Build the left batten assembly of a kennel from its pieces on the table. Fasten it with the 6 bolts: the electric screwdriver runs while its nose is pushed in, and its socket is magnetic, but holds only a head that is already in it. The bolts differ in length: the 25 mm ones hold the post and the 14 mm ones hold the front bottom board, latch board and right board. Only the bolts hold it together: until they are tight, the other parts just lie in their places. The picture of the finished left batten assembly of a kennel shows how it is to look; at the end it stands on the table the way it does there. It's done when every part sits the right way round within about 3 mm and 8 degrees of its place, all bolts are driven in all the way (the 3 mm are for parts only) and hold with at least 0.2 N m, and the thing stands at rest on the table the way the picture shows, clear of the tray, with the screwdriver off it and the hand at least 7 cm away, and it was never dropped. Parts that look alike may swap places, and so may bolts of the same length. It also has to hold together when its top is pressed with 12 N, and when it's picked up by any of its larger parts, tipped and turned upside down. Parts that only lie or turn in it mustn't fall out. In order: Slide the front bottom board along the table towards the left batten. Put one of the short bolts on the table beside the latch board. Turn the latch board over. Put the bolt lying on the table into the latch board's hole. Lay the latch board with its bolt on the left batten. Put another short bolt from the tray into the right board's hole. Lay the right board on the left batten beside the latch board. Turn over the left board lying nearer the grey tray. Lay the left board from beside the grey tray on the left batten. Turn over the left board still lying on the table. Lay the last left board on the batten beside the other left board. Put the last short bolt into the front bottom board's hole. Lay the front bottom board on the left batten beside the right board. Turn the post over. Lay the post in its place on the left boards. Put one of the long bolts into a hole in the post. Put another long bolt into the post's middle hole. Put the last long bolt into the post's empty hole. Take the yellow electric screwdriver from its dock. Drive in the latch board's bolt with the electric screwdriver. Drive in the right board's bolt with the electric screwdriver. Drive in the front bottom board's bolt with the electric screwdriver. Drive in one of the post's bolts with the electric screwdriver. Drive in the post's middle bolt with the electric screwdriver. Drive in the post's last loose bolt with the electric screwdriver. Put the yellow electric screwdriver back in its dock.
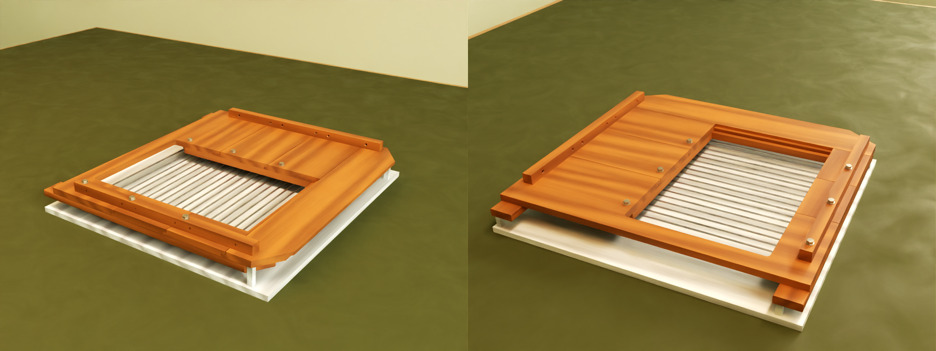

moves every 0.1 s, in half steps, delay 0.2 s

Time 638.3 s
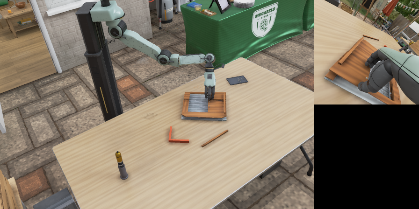C539 R571818663499600497483497401067t519515649i527599650m505603650r484596646e489764715

hold
hold
hold
hold
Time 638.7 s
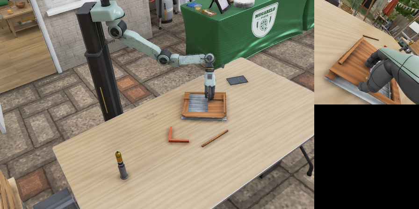C539 R571818663499600497483497401067t519515649i527599650m505603650r484596646e489764715

hold
hold
hold
hold
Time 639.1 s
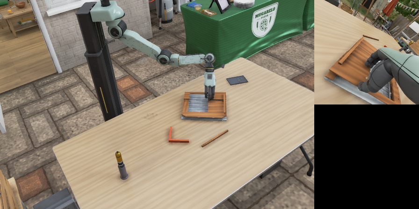C539 R571818663499600497483497401067t519515649i527599650m505603650r484596646e489764715

hold
hold
hold
hold
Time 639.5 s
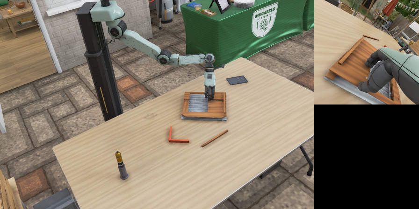C539 R571818663499600497483497401067t519515649i527599650m505603650r484596646e489764715

hold
hold
hold
hold
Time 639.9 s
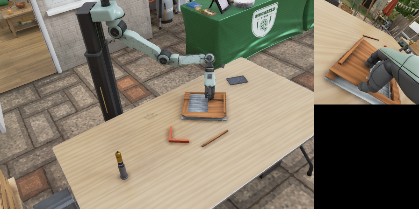C539 R571818663499600497483497401067t519515649i527599650m505603650r484596646e489764715

hold
hold
hold
hold
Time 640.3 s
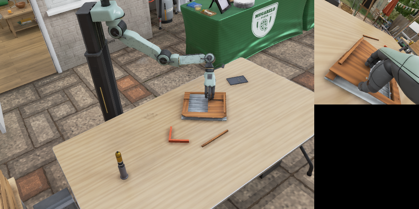C539 R571818663499600497483497401067t519515649i527599650m505603650r484596646e489764715

hold
hold
hold
hold
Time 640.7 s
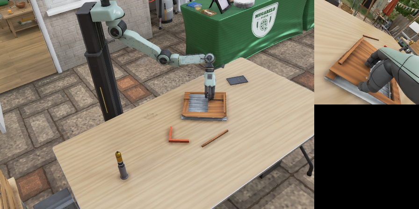C539 R571818663499600497483497401067t519515649i527599650m505603650r484596646e489764715

hold
hold
hold
hold
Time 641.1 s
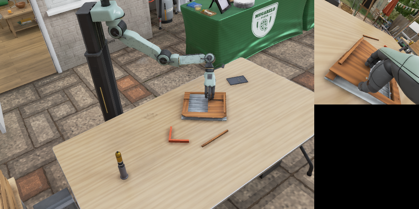C539 R571818663499600497483497401067t519515649i527599650m505603650r484596646e489764715

R500500500
hold
R500502500t502522497i500488499m500490499
R498504499t501517498i500491499m500492499
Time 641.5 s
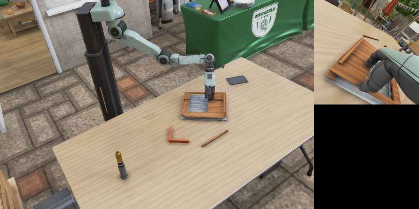C539 R571818663499600497483497401067t519515649i527599650m505603650r484596646e489764715

R498506499t501514499i500493500m500493499
R500506500t501511499i500494500m500494499
R501504502t501509499i500496500m500495499
R500504500t501510499i500494499m500492499r500499500
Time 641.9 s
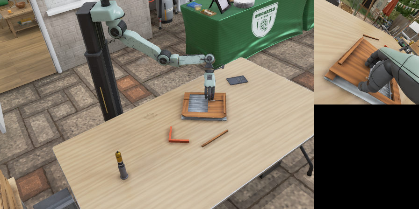C539 R571820663499600497483497401066t519515649i527599650m505603650r484596646e488764715

Rt499494500i499500500m500496500r500500499
Rt499490501i500503500m500500501r500502500
R500500500t499489501
Rt500490500
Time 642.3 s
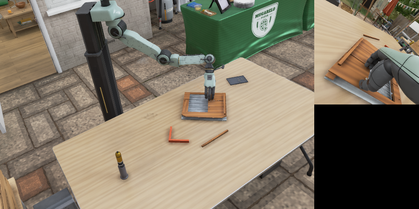C539 R571820662500600497483497401054t520522648i527595650m505596649r484596645e489764715

R501502502t500494500
Rt500499500
Rt500503500
Rt500504500
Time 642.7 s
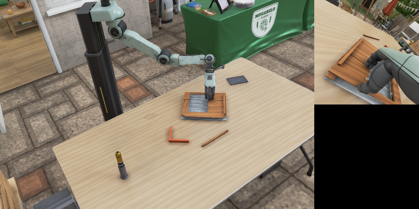C539 R571820663499600497483497401068t519511649i527597650m505598650r484598646e489764715

Rm500500499
hold
hold
R498504501t500501500
R498506501499500498500m500500501
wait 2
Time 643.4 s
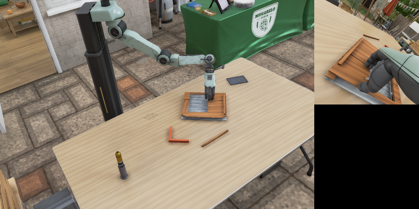C539 R571820663500600497483497401064t519514649i527597650m505597649r484598646e489764715

hold
hold
Rt500501500
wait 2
Rt500502500
hold
Rt501501500i500501500m500501500r500501500
Rt501497500i500504500m500505500r500505500
Rt501495500i500505500m500507500r500505500
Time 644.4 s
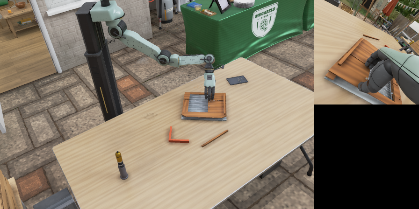C539 R571820663500600497483497401064t519515649i527597650m505597650r484598646e488765715

Rt500494500m500507500r500504500
Rt500494500m500505500
Rm500501500
Rt500499500m500499500
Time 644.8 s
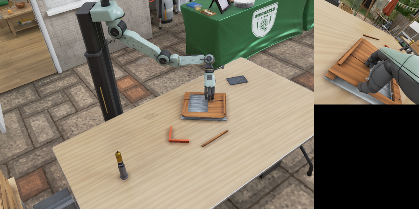C539 R571820663500600497483497401072t520511649i527602650m505603650r484603646e488765715

R500500500m500498500
R498496501
R486492502
R470490504t500501500
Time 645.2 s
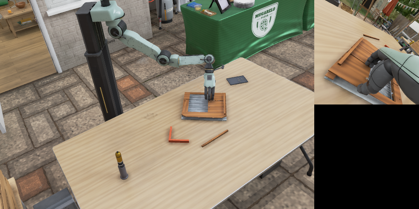C539 R571820663500600497483497401075t520509649i527602650m505603650r484603646e488765715

R453494509
R439498511
R439502511
R446506509
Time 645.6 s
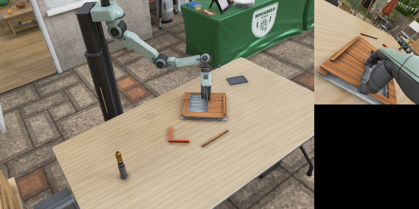C539 R563819664501600497483497401074t520509649i527602650m505603650r484603646e482773717

R463508502
R481510497
R493508496
R496506495
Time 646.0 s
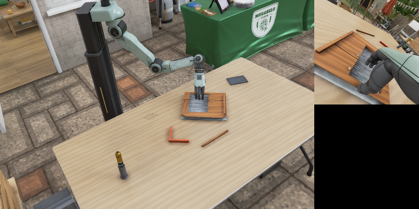C539 R553820665501600497483497401074t520509649i527602650m505603650r484603646e472783718

R496506495
R498504492
Rt499502500
R499500496t499503500
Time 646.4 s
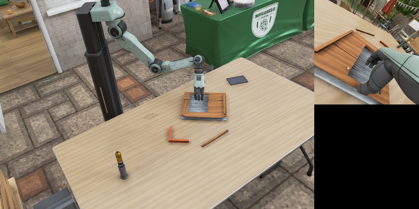C539 R552820664500600497483498401076t520508648i527602650m505603650r484603646e471784718

R499492498
R500480500t500504500
R511464501t500501500
R523450500500500500500
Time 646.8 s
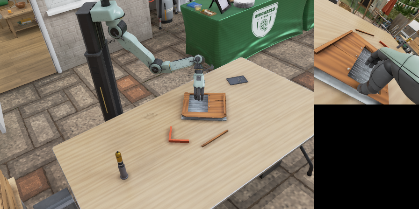C539 R552819664500600497483497401074t519510648i527602650m505603650r484603646e472783718

R541442497502500499500t500499500
R555442495
R550450494502498501500
R536464496
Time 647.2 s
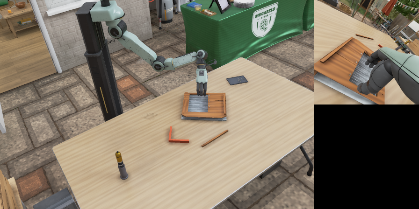C539 R559808663500600498483498401073t519510648i527602650m505603650r484603646e478778716

R518480499501500498500
R506492500
hold
hold
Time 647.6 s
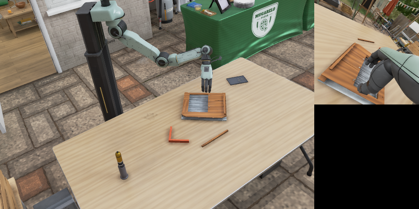C539 R565801663500600499484499401073t519510648i527602650m505603650r484603646e486768715

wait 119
Rt501504499i499496501m500497500
Rt503522492i497481502m500482493r500488497
Rt506539471i496471502m501461474r501466484
Rt506535458i498464499m502458453r502450458
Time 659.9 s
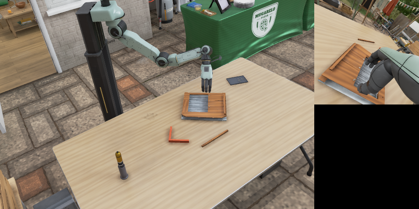C539 R565801663501600499484499401072t519511648i527602650m505602650r484603646e485768715

Rt505519459i499473497m502472452r503461444
Ri500480495r502483455
Ri500494498
Rt500500497m501499496r500500493
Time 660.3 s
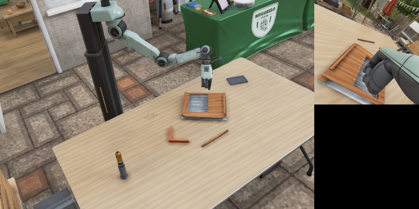C539 R565801663501600499484499401000t527553607i523564651m507555603r486551603e485768715

Ri500501500
Rt500500499
Rt500500499
Ri500498500
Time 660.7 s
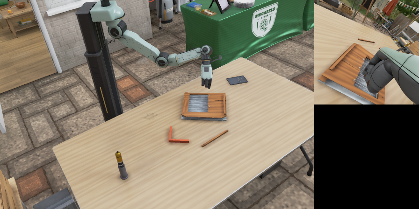C539 R565801663501600499484499401000t527553597i523557649m508552590r486548580e485768715

hold
Ri500499500
Ri500501501
hold
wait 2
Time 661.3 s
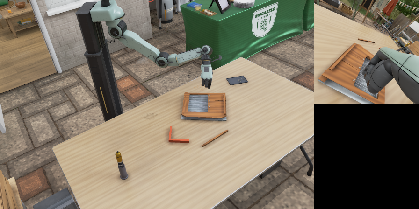C539 R565801663501600499484499401000t527553596i523557649m508552590r486548580e485768715

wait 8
R502500501
R515504508500492500500
R531512516501480502500
R553524527501468502500
R570534536500460500500
R573544538498458499500
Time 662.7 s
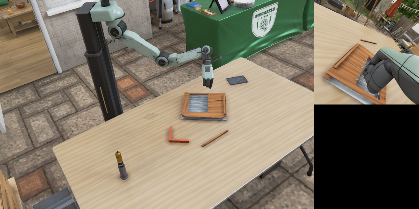C539 R569803665500600500491500400000t527553596i523557649m508552590r486548580e486767716

R567548533499460498500
R546544523499472498500
R524536512499484498500
R510532506
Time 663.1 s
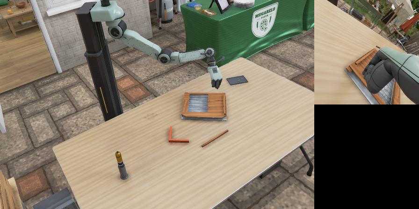C539 R582811672499600499518499402000t527553596i523557649m508552590r486548580e490763718

R502530501
R500528500
R499524498
R499514496
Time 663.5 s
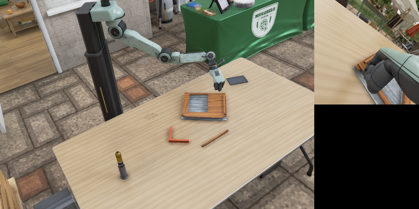C539 R587819674499600499528499404000t527553596i523557649m508552590r486548580e491762719

R498504494
R498500494
R498500494
hold
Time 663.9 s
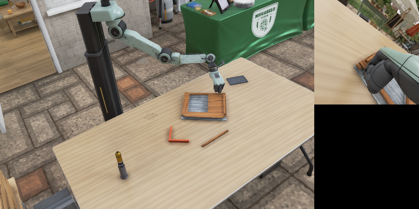C539 R587823674500600499528499404000t527553596i523557649m508552590r486548580e490763719

R499500496
hold
R500500500
R501494504i499503501
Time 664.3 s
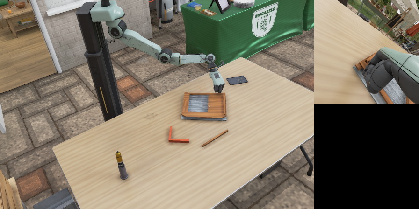C539 R587823673500600499528499404000t527553596i524556649m508552590r486548580e490763718

R502488506
R502480506
R499470504
R496464499500502500500i500499500
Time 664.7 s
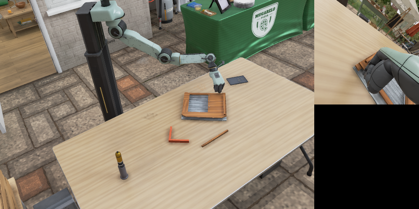C539 R587822673500600499528499404000t527553596i523558649m508552590r486548580e490763719

R489464497500506500500
R469462486500518500500
R447458473500530500500
R430456465501540502500
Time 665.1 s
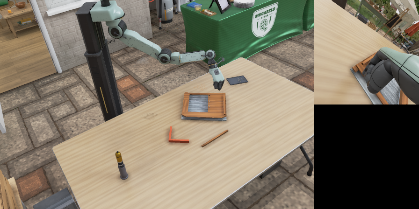C539 R586814673500600499526499403000t527553596i523557649m508552590r486548580e490764719

R425456463501544502500
R436464470501538502500
R452474478501528502500
R473484487501516502500
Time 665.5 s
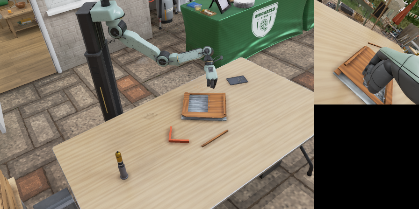C539 R574806667500600499503499400000t527553596i523557649m508552590r486548580e486768717

hold
hold
hold
hold
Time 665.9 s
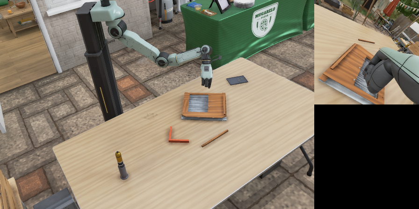C539 R565801663500600499485499401000t527553596i523557649m508552590r486548580e485768715

R498500501
hold
R500500500
hold
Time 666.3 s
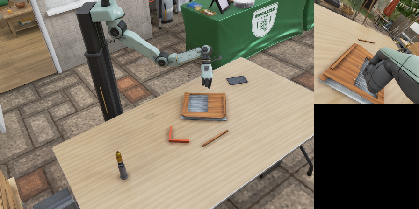C539 R565801663500600499485499401000t527553596i523557649m508552590r486548580e486768715

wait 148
Rt500501505i499506502
Rt498496526i497525505
Rt495472548i496547504
Rt493444544i498555498
Rt495441522
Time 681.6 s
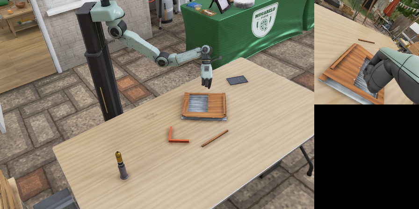C539 R565801663500600499485499401000t527553600i522562650m508552590r486548580e486768715

Rt498464503i501521495
Rt499485498
Rt499494499i500504499
hold
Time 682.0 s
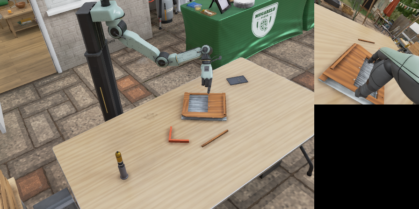C539 R565801663500600499485499401070t520497649i520620650m508552590r486548580e486768715

hold
hold
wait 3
B505500501
R501500504 B514500503
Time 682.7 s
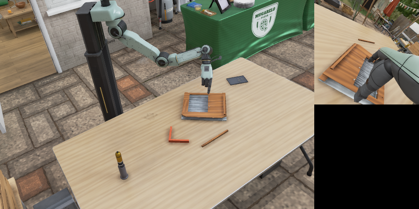C539 R565801663500600499485499401082t519487647i520625648m508552590r486548580e486768715

R507502509 B526500505
R511506511501498502500 B536500508
R510504512 B545500510
R505502511 B551500511
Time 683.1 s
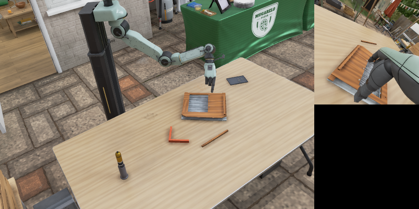C539 R575800666500600499487499401082t519487647i520625648m508552590r486548580e492768716

R504500507500498500500 B554501512
R504500505 B555501513
R502500506 B554501511
R499500498 B550500510
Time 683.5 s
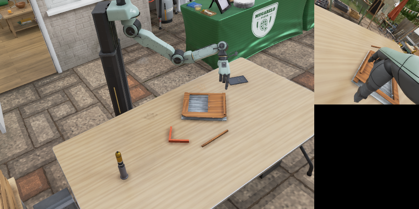C539 R601801673500600499492499400082t519487647i520625648m508552590r486548580e515768718

R496500495 B543500509
R494498493 B534500508
R495496495 B523500506
R493496491500502500500 B512500503
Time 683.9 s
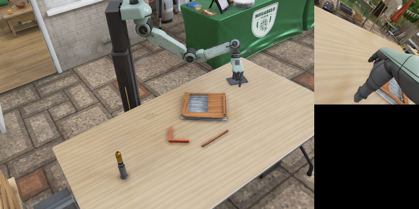C539 R624801677499600499495499400082t519487647i520625648m508552590r486548580e537768720

R493496490
R492496488499502498500
R495498491
R499500496
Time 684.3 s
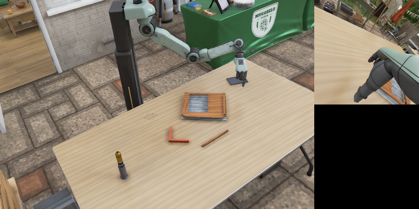C539 R628801676499600499495499400082t519487647i520625648m508552590r486548580e544768720

hold
R500500500
hold
hold
